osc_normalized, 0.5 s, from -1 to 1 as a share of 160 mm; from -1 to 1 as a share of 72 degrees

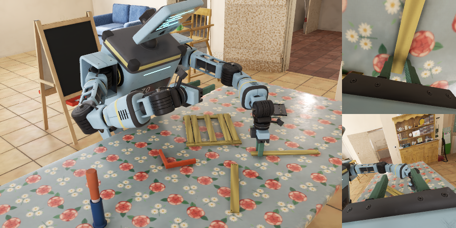R 591 -151 387, 0 100 -1, 100 0 0, 58. L 669 132 14, -1 0 -100, 70 -72 -1, 30. Base. Camera 1319 -1015 810, -65 62 -43, 70 71 -4

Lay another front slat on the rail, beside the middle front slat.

[-0.172, 0.136, -0.353, -0.339, -0.107, 0.035, -0.05, -0.111, -0.012, 0.214, 0.000, 0.000, -0.094, 0.99, 0.000, 0.000, 0.000]
